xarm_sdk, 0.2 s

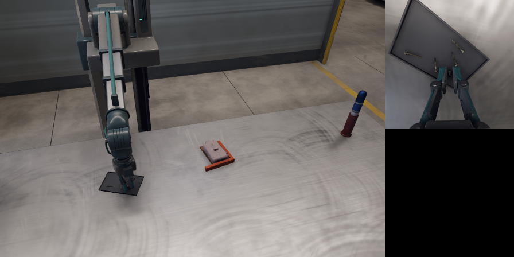R 772 -24 18, -1 0 -100, -25 97 0, 11. Base. Camera 1572 5 888, -76 21 -62, 26 97 1
arm.set_servo_cartesian([771.7, -23.6, 17.9, 179.7, -0.3, -165.8])
arm.set_gripper_position(99)
base.move(0.0, 0.0, 0.0)

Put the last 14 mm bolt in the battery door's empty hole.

arm.set_servo_cartesian([771.7, -23.6, 17.9, 179.7, -0.4, -165.8])
arm.set_gripper_position(95)
base.move(0.0, 0.2, 0.0)
